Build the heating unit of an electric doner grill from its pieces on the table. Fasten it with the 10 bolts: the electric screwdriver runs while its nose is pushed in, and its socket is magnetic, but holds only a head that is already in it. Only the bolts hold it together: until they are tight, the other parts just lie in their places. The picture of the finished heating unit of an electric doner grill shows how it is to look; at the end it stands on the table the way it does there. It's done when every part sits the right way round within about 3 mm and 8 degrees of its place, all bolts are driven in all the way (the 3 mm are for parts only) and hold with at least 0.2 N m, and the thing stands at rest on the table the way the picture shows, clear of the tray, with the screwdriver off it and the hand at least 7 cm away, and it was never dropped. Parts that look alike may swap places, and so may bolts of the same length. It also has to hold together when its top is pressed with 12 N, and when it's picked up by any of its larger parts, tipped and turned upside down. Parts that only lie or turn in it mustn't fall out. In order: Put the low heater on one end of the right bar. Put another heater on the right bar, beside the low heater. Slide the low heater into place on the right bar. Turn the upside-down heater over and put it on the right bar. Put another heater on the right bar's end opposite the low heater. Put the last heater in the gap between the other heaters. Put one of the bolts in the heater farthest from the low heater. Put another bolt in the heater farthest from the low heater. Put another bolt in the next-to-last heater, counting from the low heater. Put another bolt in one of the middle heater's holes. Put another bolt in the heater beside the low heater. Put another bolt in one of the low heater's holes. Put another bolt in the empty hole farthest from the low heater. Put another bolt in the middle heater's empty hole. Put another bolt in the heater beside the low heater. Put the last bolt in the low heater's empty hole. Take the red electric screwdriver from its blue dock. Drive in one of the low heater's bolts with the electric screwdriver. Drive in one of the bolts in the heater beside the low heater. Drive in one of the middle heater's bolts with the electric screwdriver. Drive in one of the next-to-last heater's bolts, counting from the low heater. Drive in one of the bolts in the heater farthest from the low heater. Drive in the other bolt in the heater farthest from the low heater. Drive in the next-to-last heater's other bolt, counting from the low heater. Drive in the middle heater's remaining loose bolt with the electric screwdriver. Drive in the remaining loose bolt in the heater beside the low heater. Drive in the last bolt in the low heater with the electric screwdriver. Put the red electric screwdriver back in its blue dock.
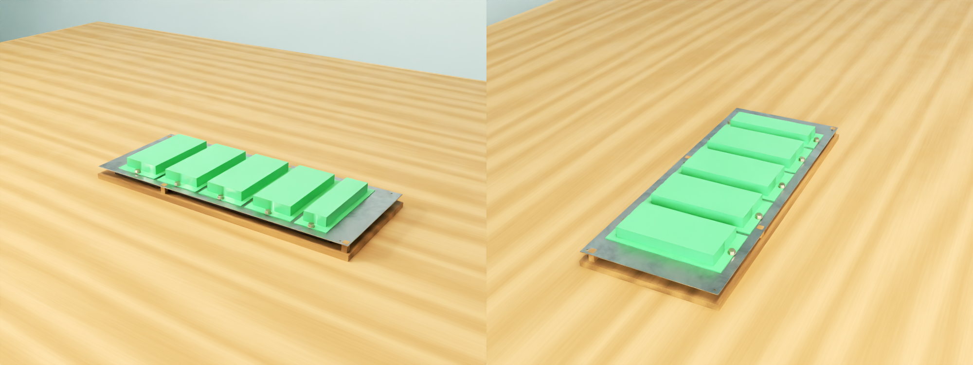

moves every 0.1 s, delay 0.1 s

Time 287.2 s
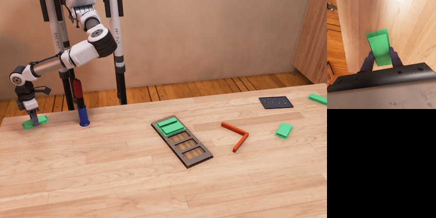C536 R362711509500600500566500425042e445619521

R554495478500473500500
R554497476500473499500e536494526
R554499474500473499500
R554500475500472500500e529495525
R555498477500472500500
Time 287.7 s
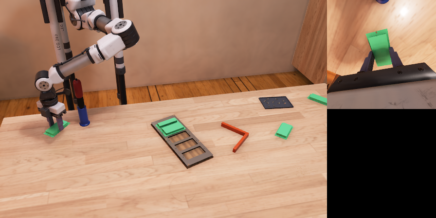C536 R390709497500600500593500464042e464616534

R556499482500471500500
R557500487500471500500e525498529
R557498491500470500500
R556498495500470499500
R555498497500469499500e519495528
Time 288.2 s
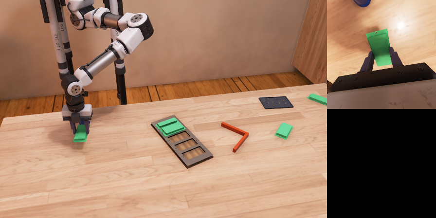C536 R418709490500600500599500515042e477615549

R554501498500469500500
R553501500500470500500e516497528
R553500503500470500500
R552498504500470499500e512496526
R552497503500470499500
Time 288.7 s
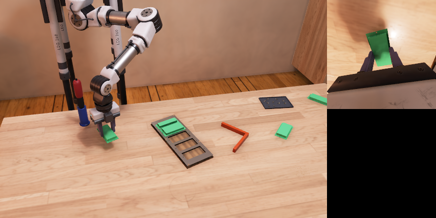C536 R445709491500600500577500564042e485614563

R553498503500470500500e509497522
R554500505500469500500
R554501505500469500500
R553501505500470500500e506502517
R553499504500470500500
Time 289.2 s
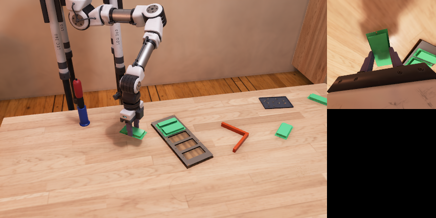C536 R472709493499600501533500594042e489614574

R554498505500470499500e503500512
R555498505500469499500
R557498505500470499500e502503507
R557498506500470500500
R553500507500470500500e502506502
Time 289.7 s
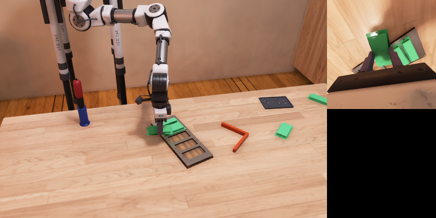C536 R500708495499600500480499598042e491616579

R547506507500473500500
R538513506500479499500
R522520504500488499500
R508518501e499509495
R501511500
